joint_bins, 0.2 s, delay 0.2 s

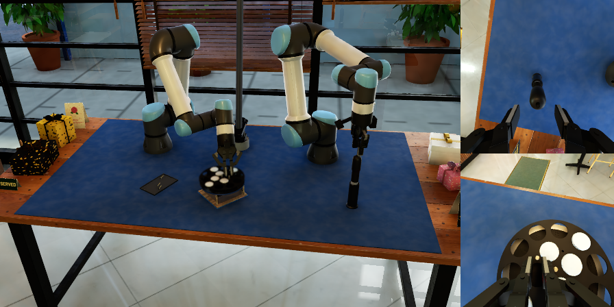R joints 45 17 124 172 106 25, 421 31 877, 55 15 -82, 26 -97 -1, 14. L joints -37 -14 113 99 90 -112, 449 542 1036, -1 -1 -100, -97 -26 1, 55. Camera 2000 385 1867, -85 -19 -49, -19 98 -4

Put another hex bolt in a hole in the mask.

128 127 128 127 128 128 63 128 128 128 128 128 128 164
